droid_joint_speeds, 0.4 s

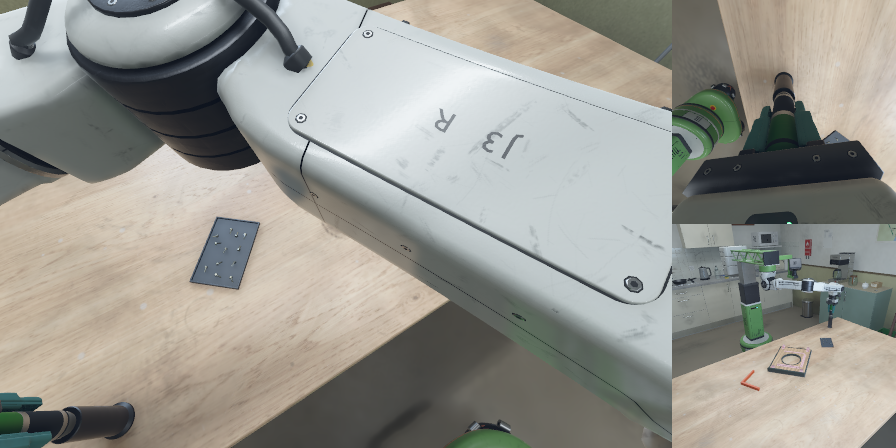R joints -16 93 -103 74 -84 78 -9, 653 458 163, 0 -1 -100, 99 14 0, 31. Torso joints 404. Base. Head -31 59. Camera 500 160 549, 44 -27 -86, -52 -85 0

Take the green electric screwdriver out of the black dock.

[0.02, 0.09, 0.06, 0.02, 0.06, 0.08, 0.00, 1.00, 0.000, 0.000, 0.000, 0.000, 0.00, 0.00]
